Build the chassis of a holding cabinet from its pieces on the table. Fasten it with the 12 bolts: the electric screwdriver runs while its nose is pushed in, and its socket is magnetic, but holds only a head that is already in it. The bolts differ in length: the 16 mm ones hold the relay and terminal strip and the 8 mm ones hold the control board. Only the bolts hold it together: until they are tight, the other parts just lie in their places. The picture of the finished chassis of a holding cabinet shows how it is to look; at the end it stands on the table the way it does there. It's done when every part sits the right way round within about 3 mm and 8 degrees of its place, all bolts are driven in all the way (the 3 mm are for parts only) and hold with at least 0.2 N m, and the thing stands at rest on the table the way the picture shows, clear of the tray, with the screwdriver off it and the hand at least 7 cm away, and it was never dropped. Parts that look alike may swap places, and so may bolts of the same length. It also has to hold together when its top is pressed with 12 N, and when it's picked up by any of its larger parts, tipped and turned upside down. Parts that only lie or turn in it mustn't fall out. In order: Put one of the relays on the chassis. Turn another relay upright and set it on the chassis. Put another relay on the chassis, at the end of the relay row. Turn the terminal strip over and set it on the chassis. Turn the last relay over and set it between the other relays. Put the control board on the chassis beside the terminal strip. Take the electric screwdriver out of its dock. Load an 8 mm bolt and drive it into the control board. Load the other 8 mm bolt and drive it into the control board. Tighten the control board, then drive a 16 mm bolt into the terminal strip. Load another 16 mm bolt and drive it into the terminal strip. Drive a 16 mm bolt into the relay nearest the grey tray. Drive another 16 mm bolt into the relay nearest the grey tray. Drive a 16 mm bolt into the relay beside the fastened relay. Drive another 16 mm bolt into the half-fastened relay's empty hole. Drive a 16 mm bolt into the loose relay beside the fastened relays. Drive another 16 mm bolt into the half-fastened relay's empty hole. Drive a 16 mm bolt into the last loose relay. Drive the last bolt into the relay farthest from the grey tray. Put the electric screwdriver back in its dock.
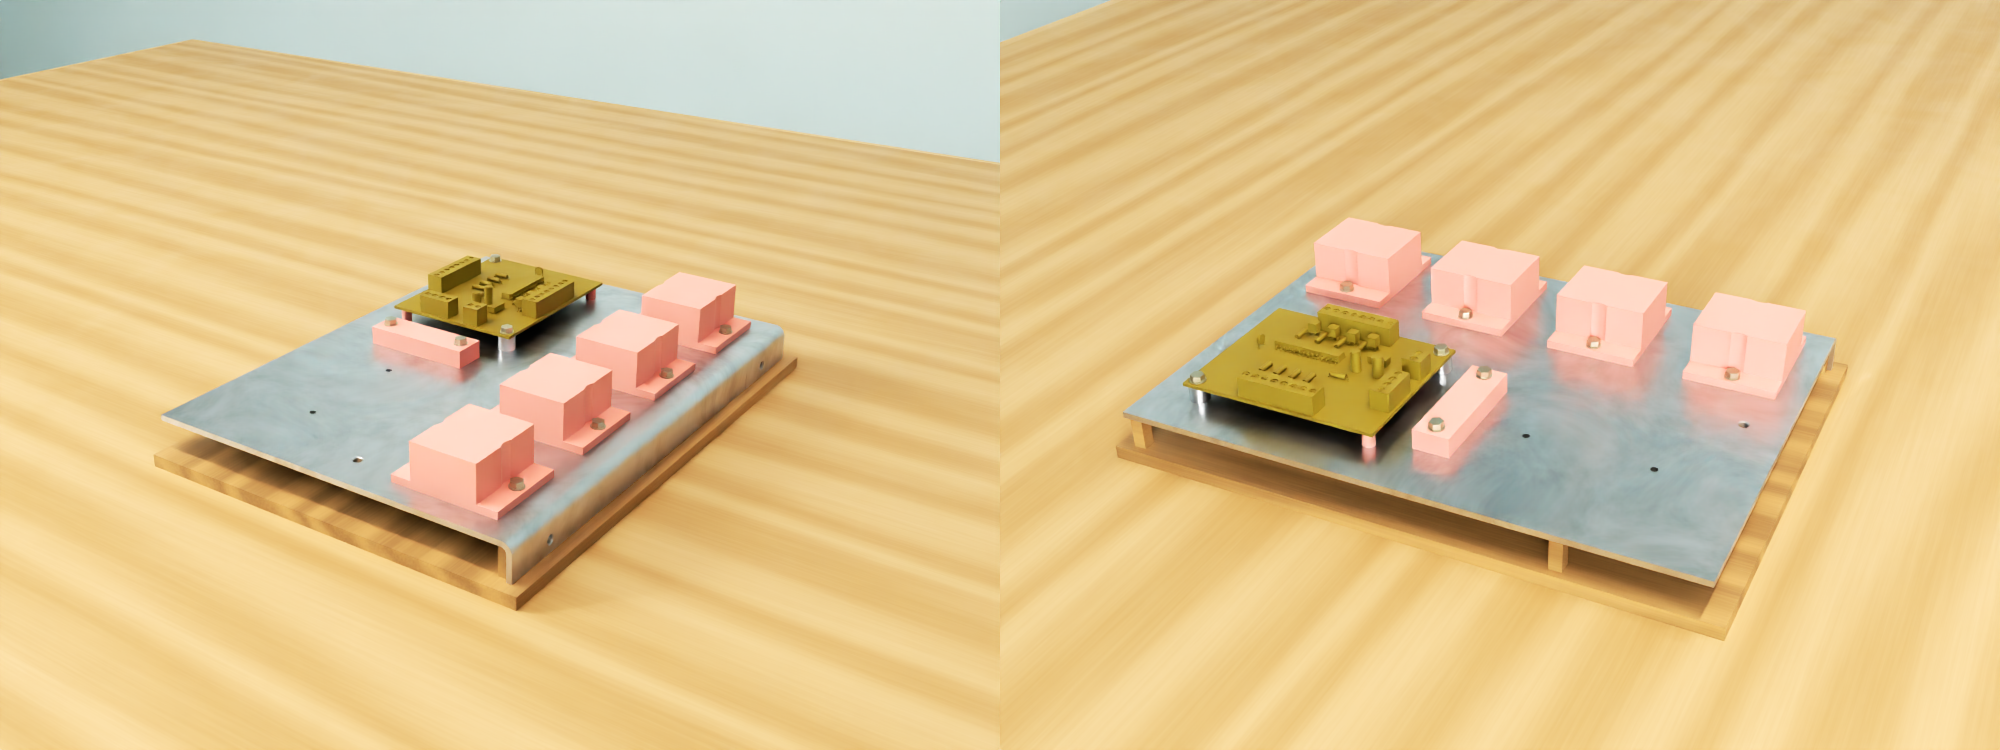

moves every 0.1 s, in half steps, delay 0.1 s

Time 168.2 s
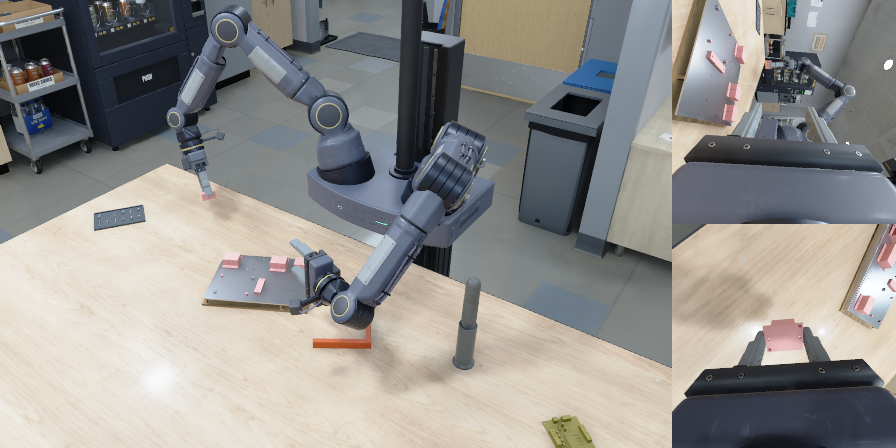C533 R404728645528588461527454415052e430611665 L473705539447501585500400501064e549647515

R562478412487528468500 L500498508500500500500
R562476410487528466500
R557478413487526466500e499502479 L502498500498500501506
R554480418489524467500
R556480417490524465500 L502498500500500500500
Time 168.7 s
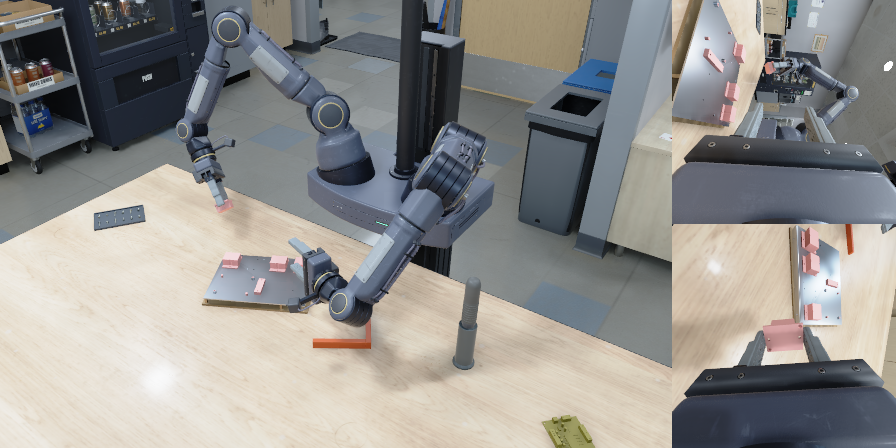C533 R420723620540572443488442419052e431610661 L472705540447501585500400501060e549646515

R559476413490524463500
R559474415491522461500
R558472417491520459500
R555474414491520459500
R553476414491518459500
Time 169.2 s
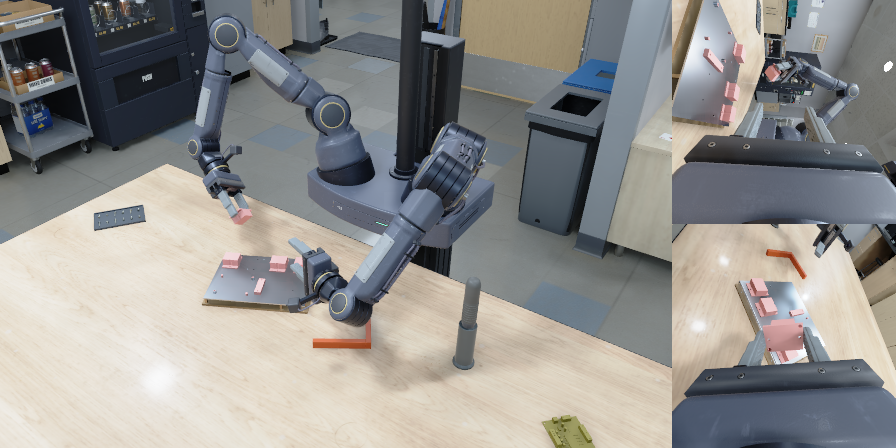C533 R435717597549550429451448430052e428613656 L472705540447501585499400501060e549646516

R555474414492516457500
R554472416494514455500
R554476416494512455500
R555480414494510455500
R557480415494508455500
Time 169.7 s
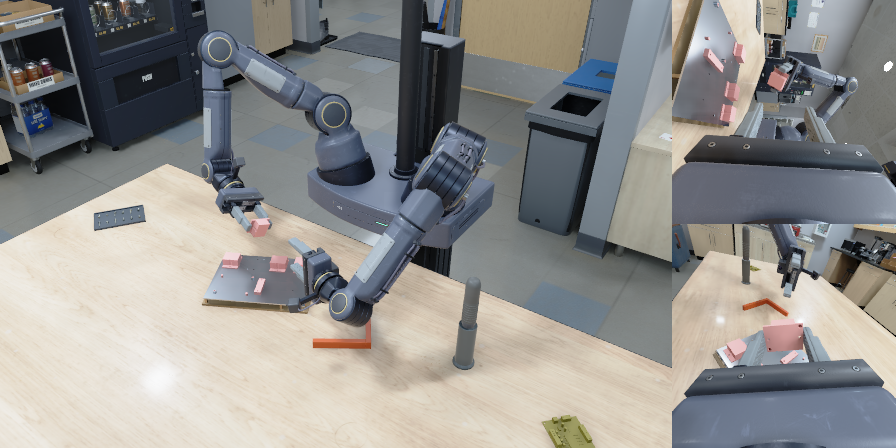C533 R450710573554524419424471441052e422621648 L472705540447501585499400501060e549646516

R555478421495506458500
R546480435496504466500
R537484447496504472500
R525488465496504481500
R515492481499502487500
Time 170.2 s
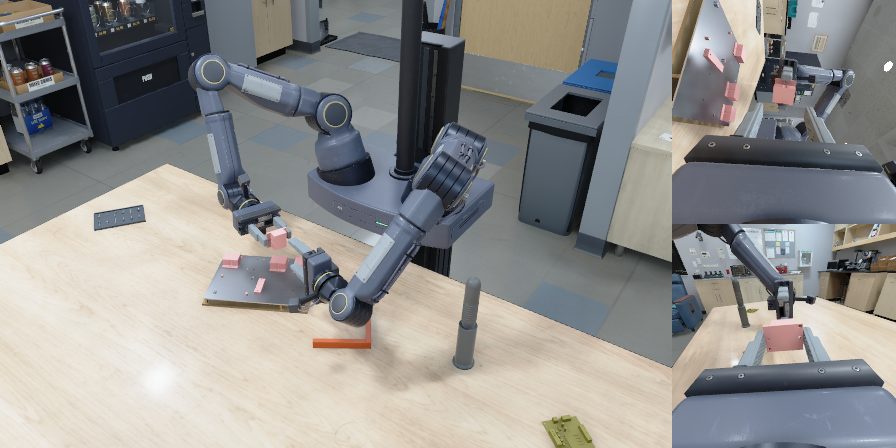C533 R463705554555502416416497445052e417633636 L472705540447501585499400501060e549646516

R508496494
R504498499
hold
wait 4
L499498504
L496498509
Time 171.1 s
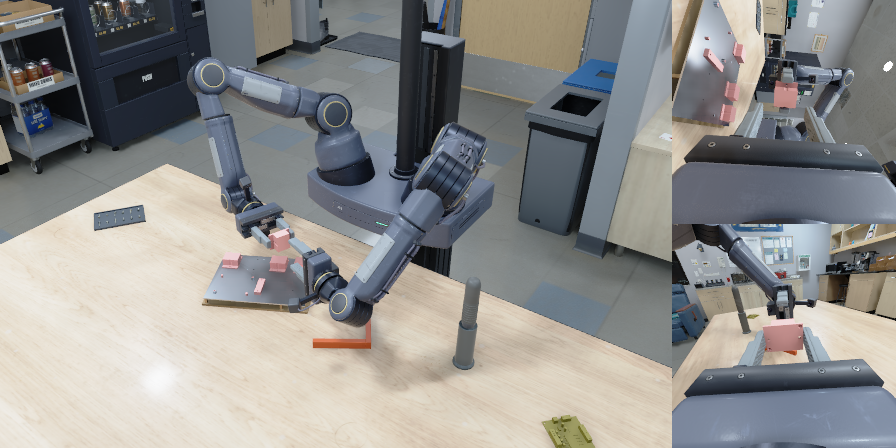C533 R464705552554500416416500446052e417635635 L472705540447501585499400501060e549646516

L492498517502500500500
L486498524503500503500
L483496531
L479496536
L482496535
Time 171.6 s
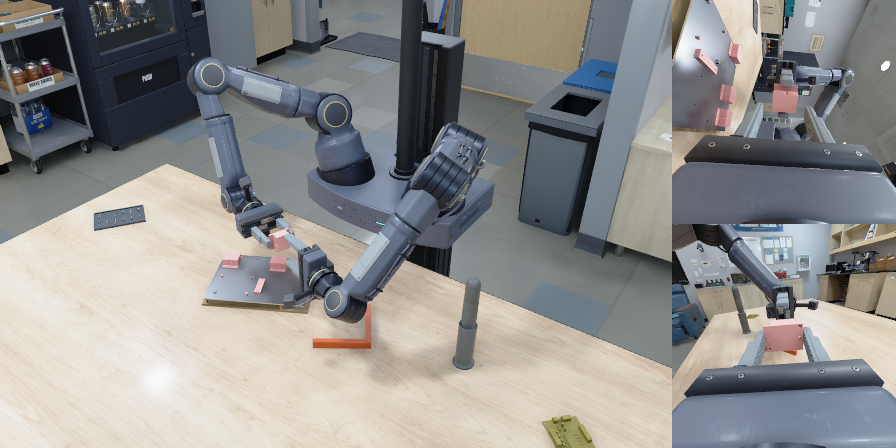C533 R464705552554500416416500446052e417635635 L469705545447499585501400499060e547646516

L482498533
L486498525
L492498519
hold
L499498504
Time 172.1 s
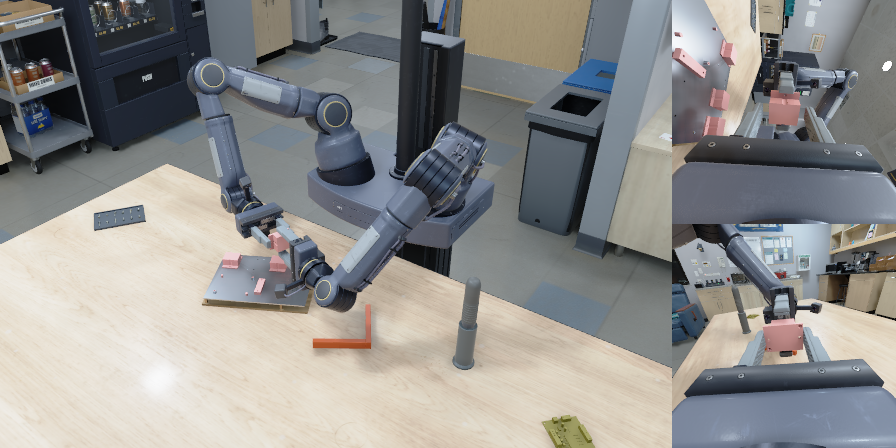C533 R464705552554500416416500446052e417635635 L464704552447499585501400499060e544646517

L501498502500500500460
L502498500500500500460
L502500500500500500460
L502500500
hold
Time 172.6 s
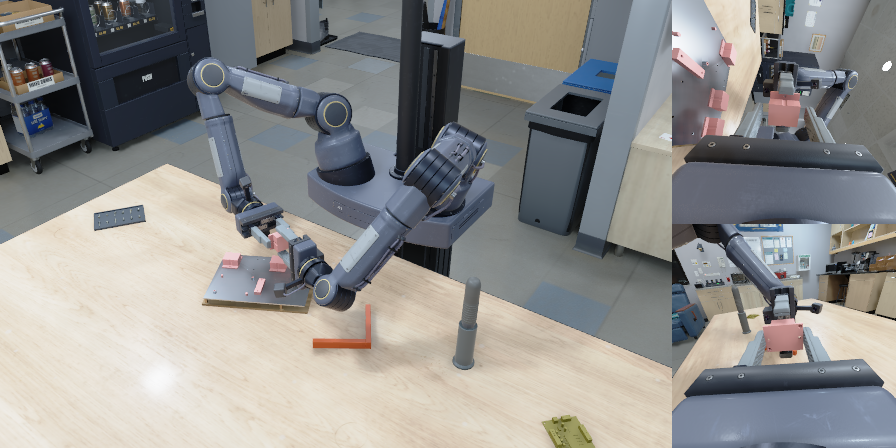C533 R464705552554500416416500446052e417635635 L464705553447499585500400499053e544646517

L502498500500500500460
L502498500500500500490
L502498500500500500490
L502498500500500500490
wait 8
R501500502498500500518
hold
hold
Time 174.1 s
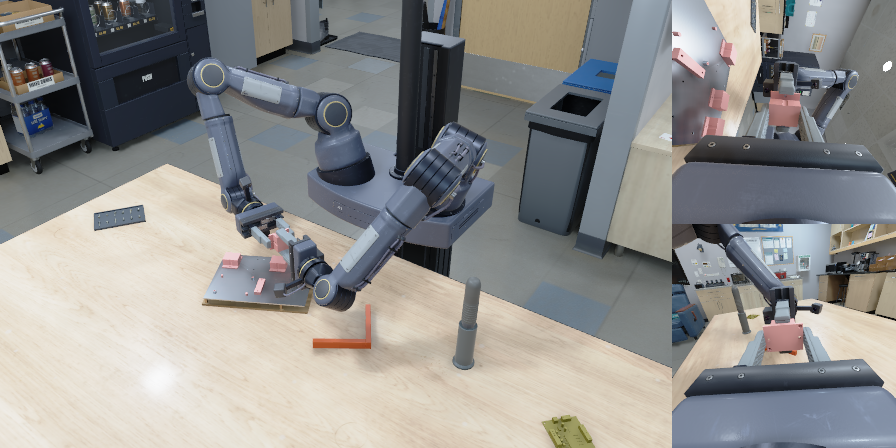C533 R464705552554499416416500446052e417636635 L464705553447499585500400499040e544645517

hold
hold
hold
hold
hold
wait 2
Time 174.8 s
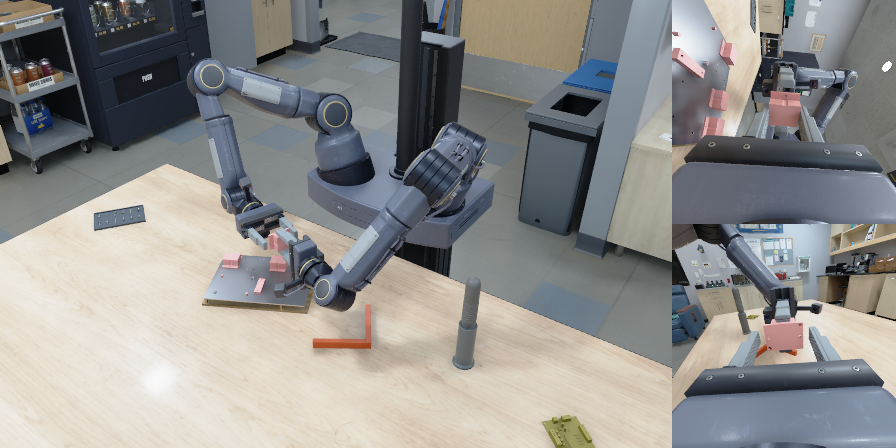C533 R464705552554499416416500446070e417636635 L464704552447499585500400499040e544646517

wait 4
R499498504 L504498499
R495498511 L507498496
R491496521501500502500 L508500494493500504500
R485496529 L506504493482500508500
R477494538508500508500 L501510502468504513500
R467492544515500514500 L497514512457506519500
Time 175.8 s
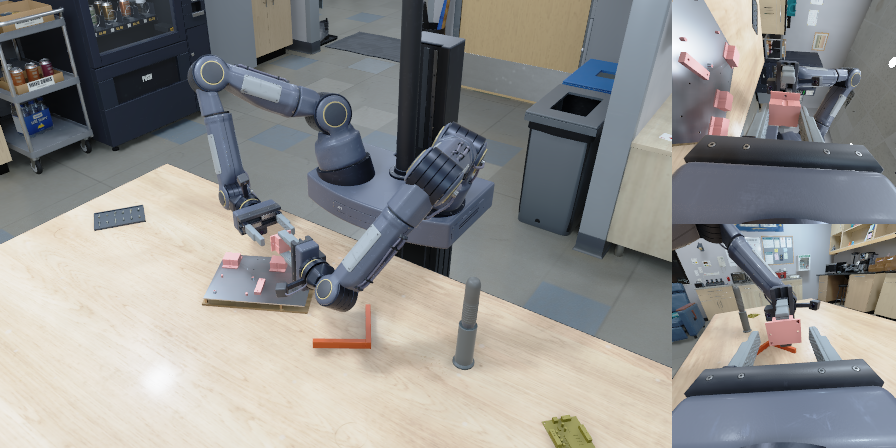C533 R462704556554500416416499446070e417634638 L465705551447503585503400505040e545644518

R457484552526498522500 L489518522445510524500e494464515
R450480556534496530500 L481522530434514528500
R443474559542494539500 L475524535430520529500
R440470562549494544500 L473524535428524528500
R436464563553494547500 L476524533431528525500
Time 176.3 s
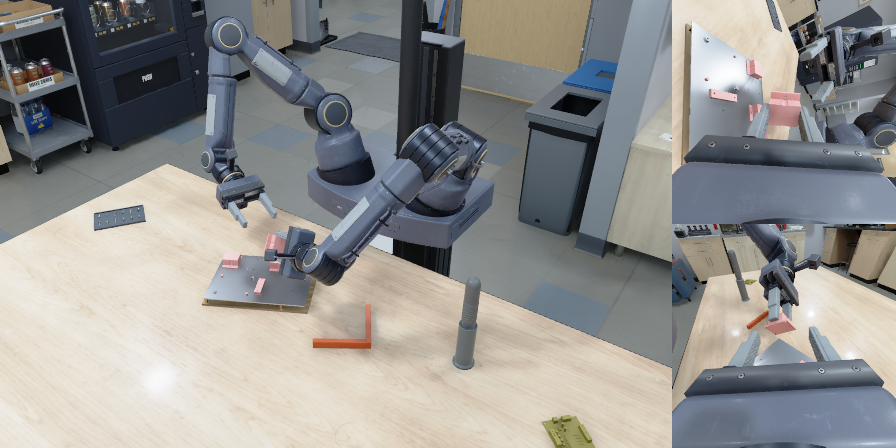C533 R449700570552535422418494443070e432609648 L461711557453537580529420553040e541633523

R430458564556492550500 L480522534433534523500
R427456565557490548500 L479524538431542521500
R430458564557488546500 L478524540430548519500
R432460562556488544500 L479522538435552516500
R431456560554488541500 L479520536440554513500
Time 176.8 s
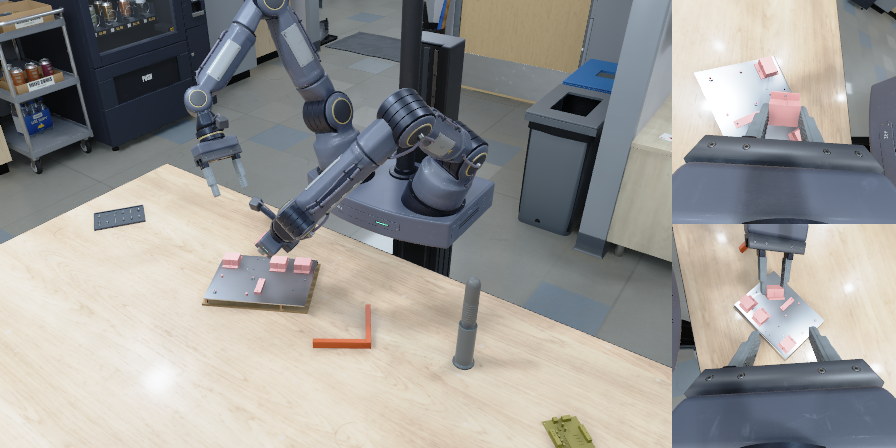C533 R430690588530585457427491432070e456592657 L454718566466574558565474571040e530621538

R440458554547490536500 L480520532443556507500
R453466544540492530500 L479518528444560501500
R468476532530494521500 L481518528449562496500
R481486518520496513500 L483518531452560493500
R492492508511498507500 L485522527459554490500
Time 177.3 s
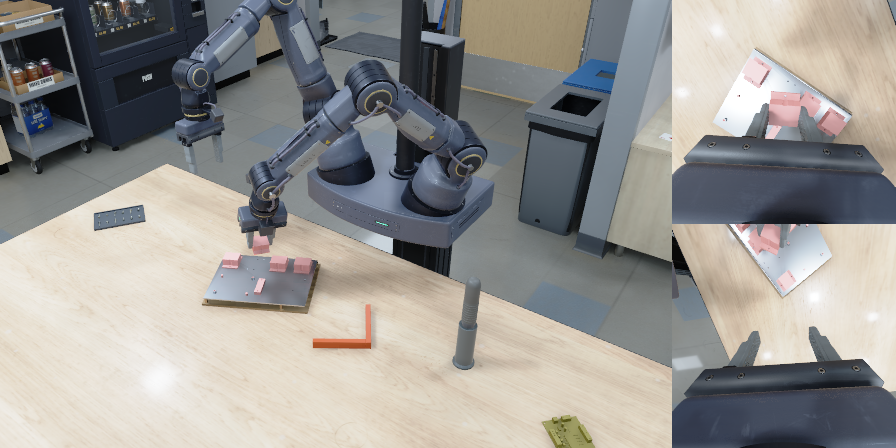C533 R415680601503600496434499425070e460590657 L447723575486596526596507528040e514616562

L489526522465548490500
L492530517475536492500
L493528513484526496500
L496524507492514498500
L500518502496504499500
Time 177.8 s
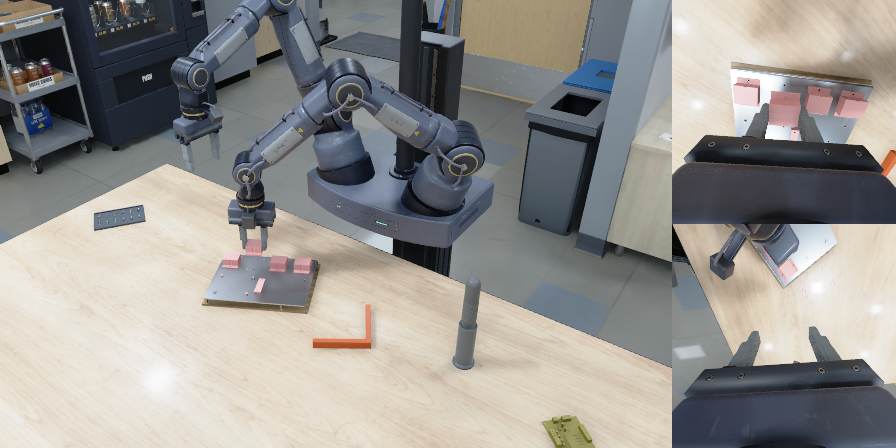C533 R414680602500600500435501424070e460590656 L443730580499600500599501487040e503621579

L502508500
hold
hold
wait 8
L502500500
L501504502
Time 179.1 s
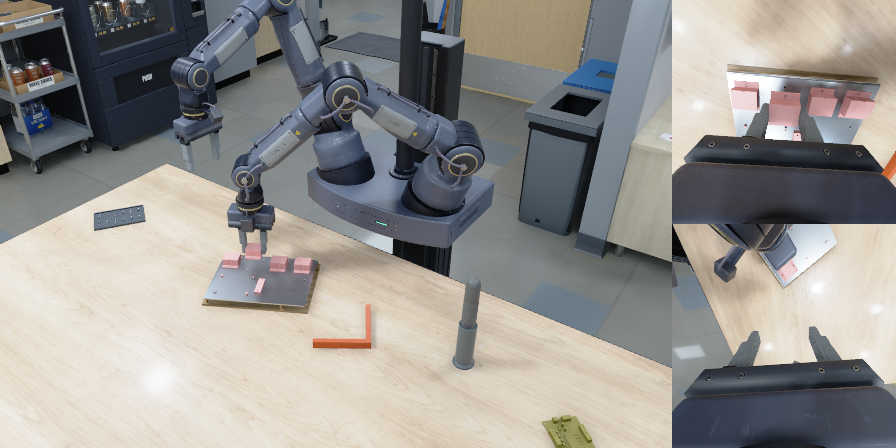C533 R414680602500600500435501424070e460590656 L443733580499600499599501485040e502623580

L501510502
L501518502
L501524502
L502526500
L500524500
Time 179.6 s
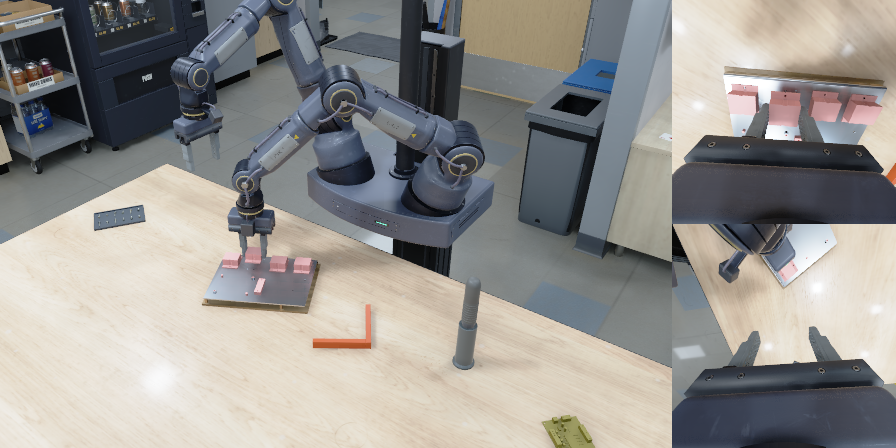C533 R414680602500600500435501424070e460590656 L442737581499600499599500485040e500625581

L500518500
L504512501
L504506501
hold
hold
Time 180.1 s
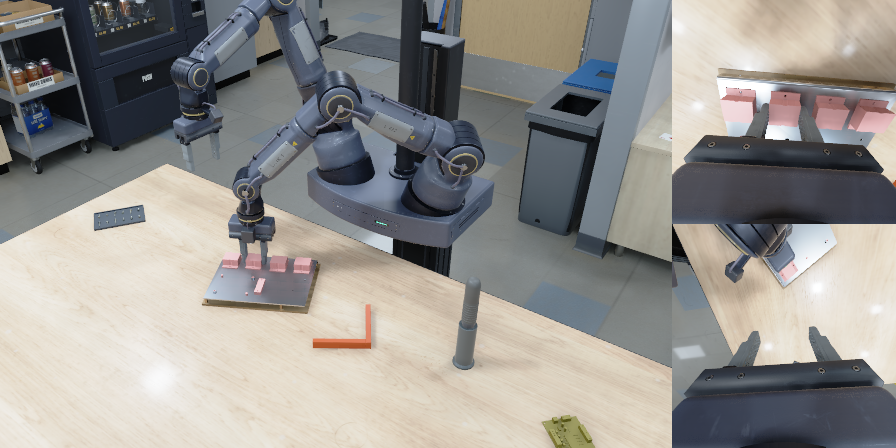C533 R414679602500600500435500424070e460590656 L442742581499600498599501485040e499628581

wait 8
L504504501
L504504499
hold
hold
L504502499
hold
hold
hold
hold
hold
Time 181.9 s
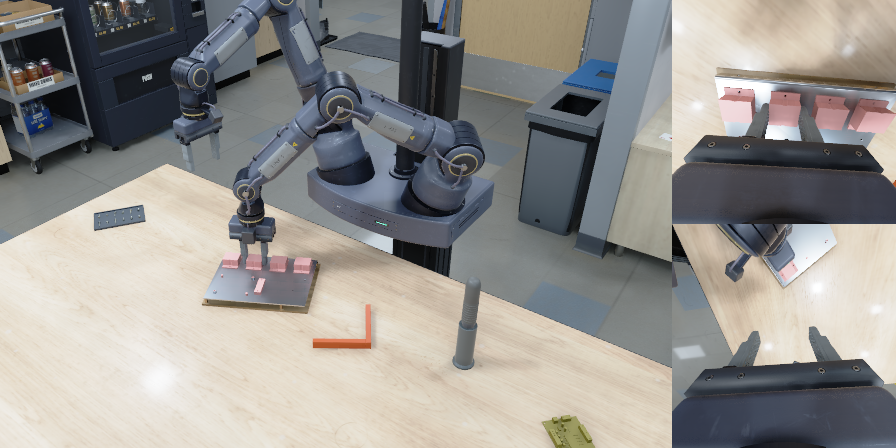C533 R414680602500600500435501424070e460590656 L442742581499600499599501485040e499628580

hold
hold
L504500501500500500515
L504500501500500500508
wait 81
L502494500
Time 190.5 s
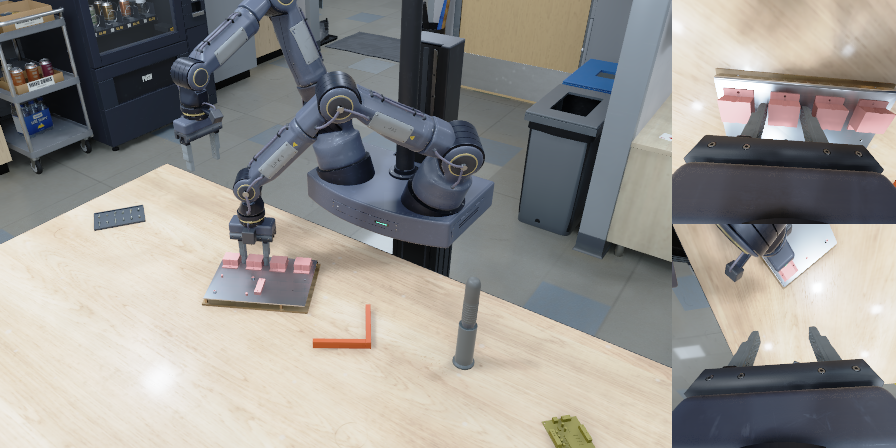C533 R414680602500600500435501424070e460590656 L443742581499600499599500485048e499628580

L502488500
L502476499
L504466493500498500505
L506460481e517478481
L512464466
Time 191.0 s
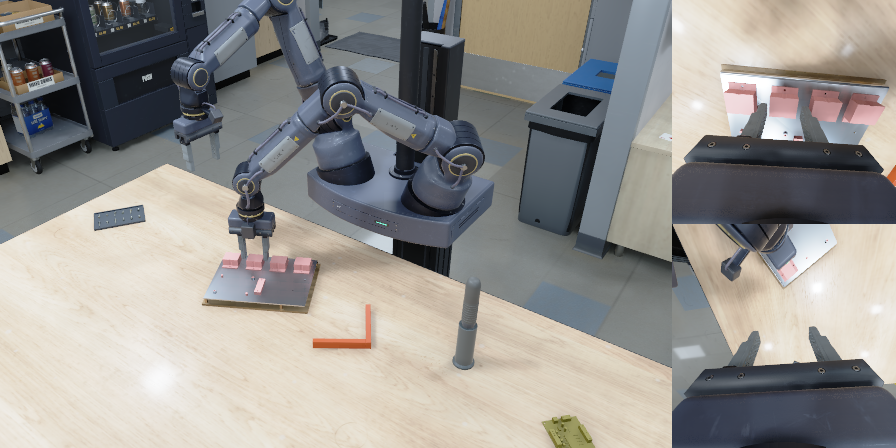C533 R414680602500600500435501424070e460590656 L443737580499600499599500486048e500625580

L519472445500498500500
L523482427500496500506
L525490411
L527496402500496500503
L529496400500496500500
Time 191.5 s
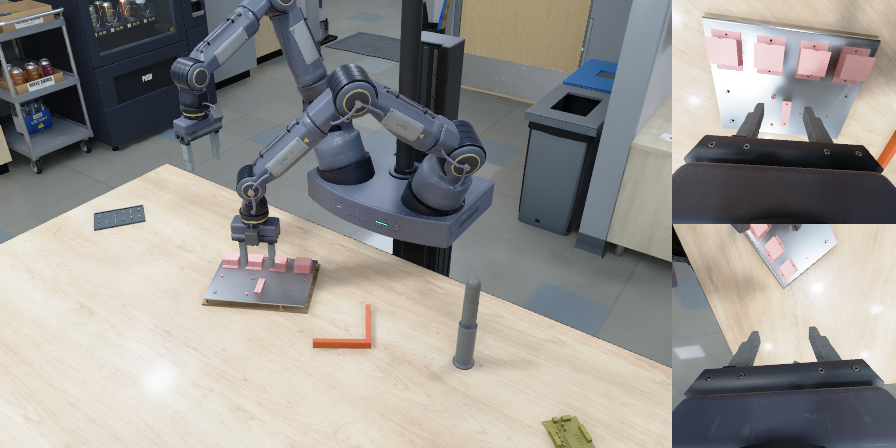C533 R414680602500600500435501424070e460590656 L447731563499600499599500488056e506621570

L529496400500496500504
L531496401500496500500
L533498401500496500503
L533498401500496500500
L534496405498496501503
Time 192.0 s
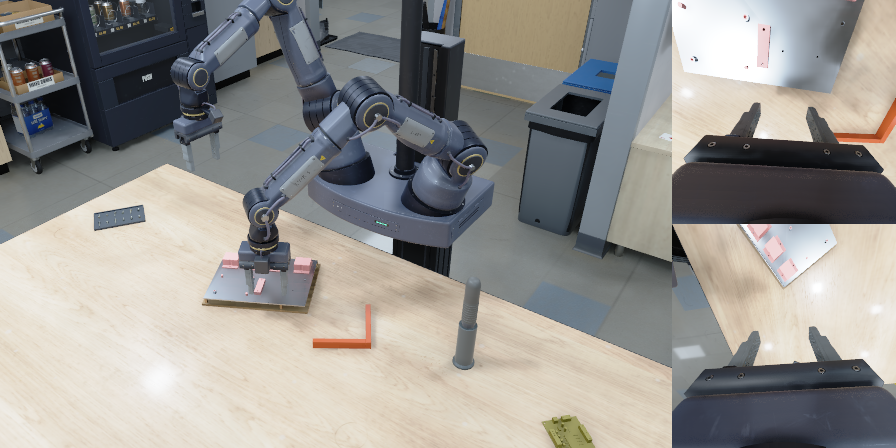C533 R414680602500600500435500424070e460590657 L456731533500600499600500492066e513622555

L543498411498496500500
L554498416500496500503
L565500425500496500500
L576500427500496500503
L584502429500496500500
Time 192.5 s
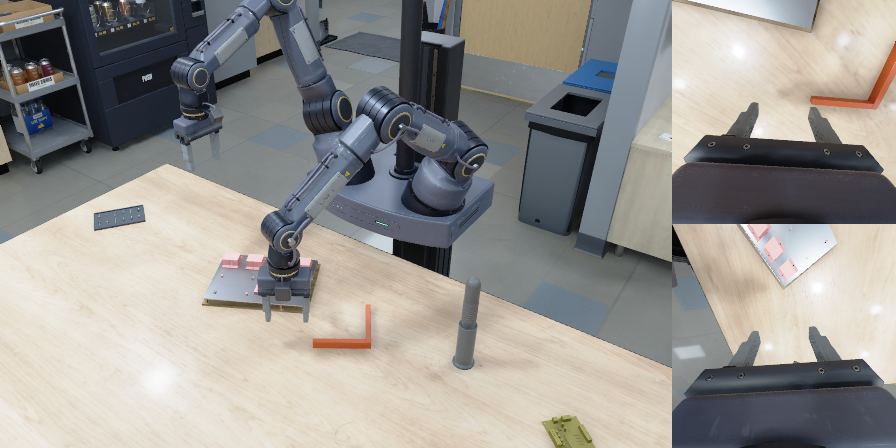C533 R414680602500600500435501424070e460590657 L470731510500600499600500496075e522623543

L583502433500496500503
L581500433500496500500
L579498432500496500503e552504463
L581498433500494500500
L584500438500494500503
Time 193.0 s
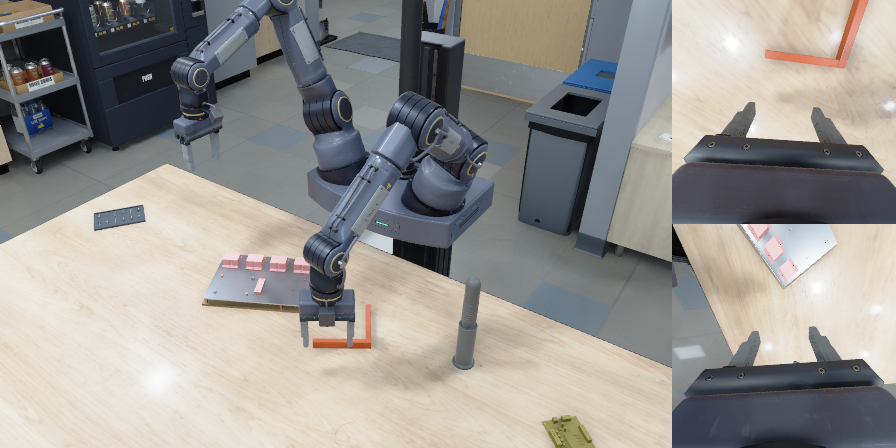C533 R414679602500600500435500424070e460590657 L493731490500600499600500500081e536622533

L584500438
L584502438498496500503
L580502437498496500500
L581502433500496500503
L581502433500496500500
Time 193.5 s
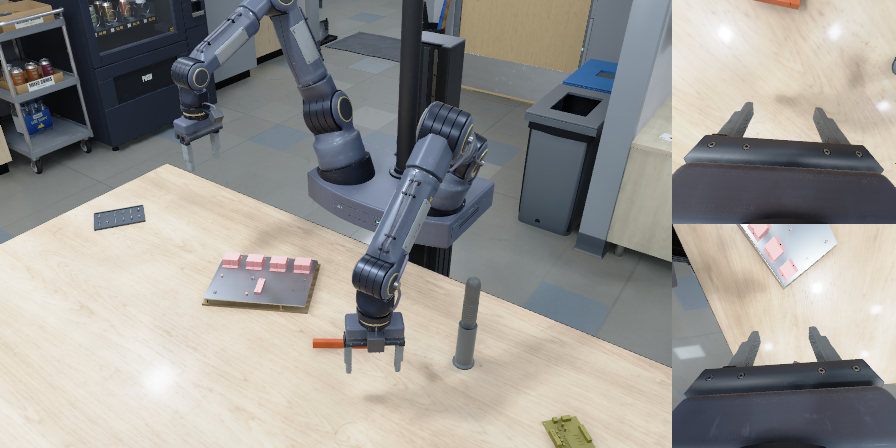C533 R414679602500600500435501424070e460590657 L516732473500600499600500504090e549624525

L584502431500496500503
L580500437500496500500
L584500439500496500500
L588500449500496500500
L596500457498496500500
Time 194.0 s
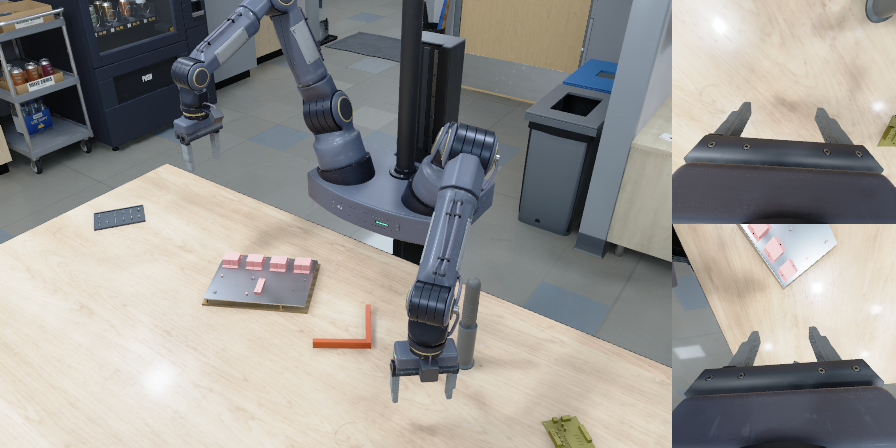C533 R414679602500600500435500424070e460590657 L539732455500600499600500507093e560632518

L597500471498496500500
L600498484500496500504
L605496492500494500500
L605494492
L605496492500496500500
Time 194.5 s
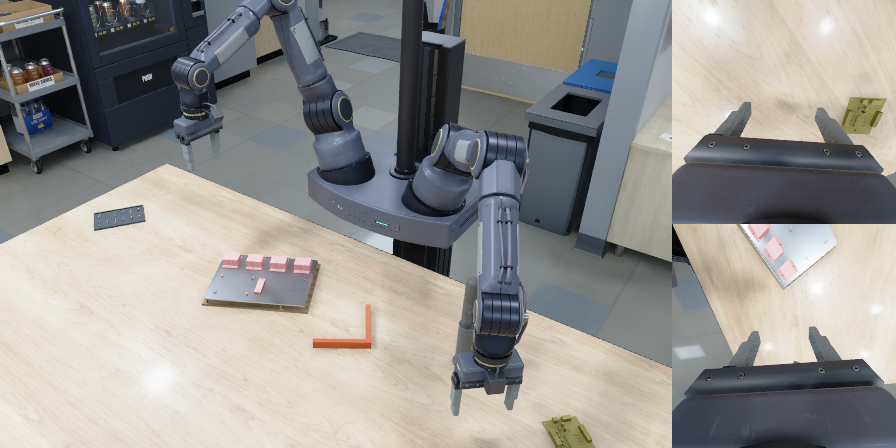C533 R414679602500600500435500424070e460590657 L566732448500600499599500512093e574635516

L607498492500496500503
L605498492499496498497
L603500491499496498500
L592506495500496500500
L581514498500496500500
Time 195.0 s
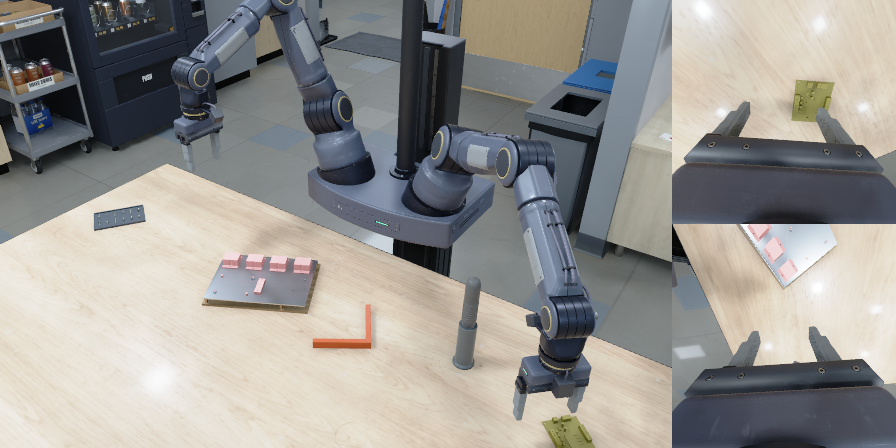C533 R414679602500600500435501424070e460590656 L595733446500600499599500515094e587638516

L560520500
L539520499
L521518499
L506514499
L500508502
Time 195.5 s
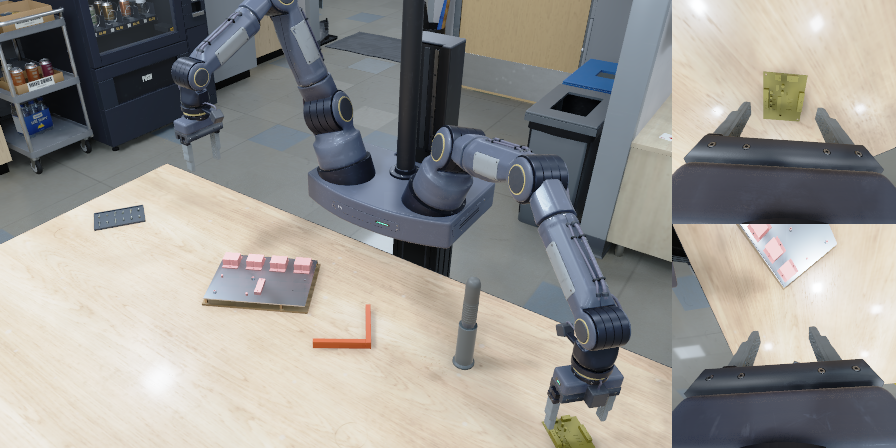C533 R414679602500600500435501424070e460590656 L607738445500600499599500517094e594646515

L500502502
hold
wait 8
L500502502
L500508502
L498520501
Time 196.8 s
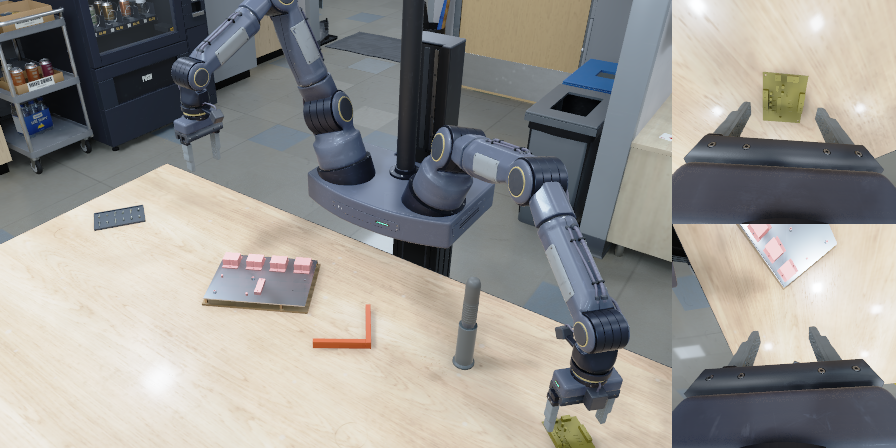C533 R414679602500600500435500424070e460590656 L607739445500600499599500517094e594647515

L498530501
L498536501
L500532502
L500522502
L500510502
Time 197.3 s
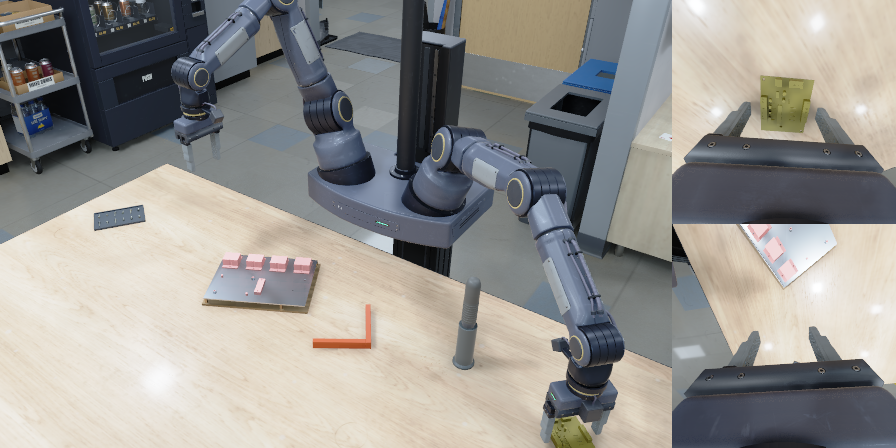C533 R414679602500600500435501424070e460590656 L607748445500600499599500517094e594653514

L498504501
hold
hold
hold
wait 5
L500500502500498500460
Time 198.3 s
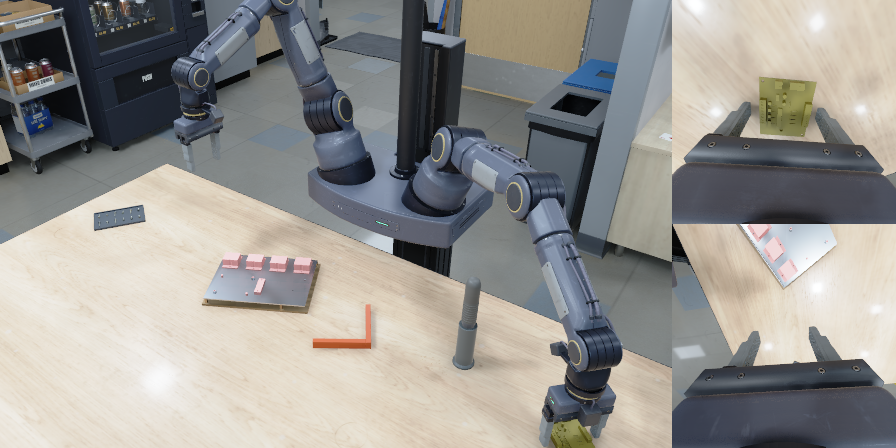C533 R414679602500600500435501424070e460590656 L607749444501600499599499517094e593654513

L500500502500498500460
L500500500498500500460
hold
L501500502500500500460
L503500505500500500490
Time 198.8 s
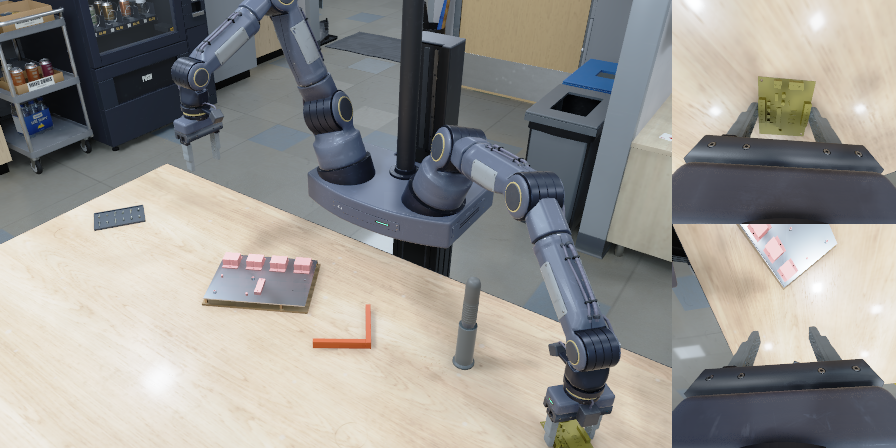C533 R414679602500600500435501424070e460590656 L606749444501600498599499517071e593654513

L503500505500500500490
L503500505500500500490
hold
hold
L501500502
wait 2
